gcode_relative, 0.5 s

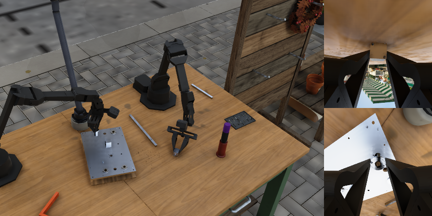R 157 -5 846, 0 0 -100, -68 73 0, 27. L 453 269 783, 39 -66 -65, 86 51 0, 26. Camera 1455 -764 2194, -58 52 -63, 63 77 7

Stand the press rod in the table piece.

T1 G91 G1 X-0.6 Y0.0 Z-3.5 A0.2 B-0.5 C-0.1 S17.1
T2 G91 G1 X0.3 Y-0.2 Z0.0 A0.0 B0.0 C0.0 S15.8
